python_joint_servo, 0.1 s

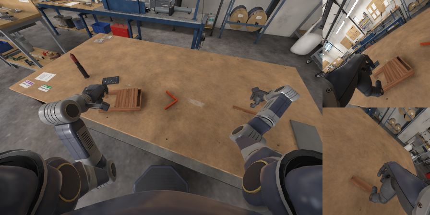R joints 40 51 13 47 7 -64 -28, 551 -611 85, 0 1 -100, 91 -41 0, 21, tips 17 22 106, 17 72 107, 6 44 74, -10 40 66, -21 39 60. L joints 29 16 -8 133 19 -92 -9, 449 268 255, 35 0 -94, -94 0 -35, 27, tips 16 -18 106, 16 -76 107, 6 -44 74, -10 -40 66, -21 -39 60. Torso joints 579. Base. Head 0 55. Camera 106 -2 669, 57 0 -82, 0 -100 0
right.servo_j([0.702, 0.894, 0.233, 0.819, 0.115, -1.123, -0.493])
right.gripper.move(0.021)
right.move_thumb(0.017, 0.022, 0.106)
right.move_index(0.017, 0.072, 0.107)
right.move_middle(0.006, 0.044, 0.074)
right.move_ring(-0.010, 0.040, 0.066)
right.move_little(-0.021, 0.039, 0.060)
left.servo_j([0.510, 0.278, -0.141, 2.313, 0.336, -1.607, -0.161])
left.gripper.move(0.027)
left.move_thumb(0.016, -0.018, 0.106)
left.move_index(0.016, -0.076, 0.107)
left.move_middle(0.006, -0.044, 0.074)
left.move_ring(-0.010, -0.040, 0.066)
left.move_little(-0.021, -0.039, 0.060)
torso.move(0.579)
base.move(0.000, 0.000, 0.000)
head.move(-0.001, 0.958)

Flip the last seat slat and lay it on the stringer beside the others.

right.servo_j([0.710, 0.885, 0.236, 0.723, 0.118, -1.011, -0.509])
right.move_ring(-0.010, 0.041, 0.066)
right.move_little(-0.021, 0.039, 0.059)
left.move_thumb(0.016, -0.018, 0.107)
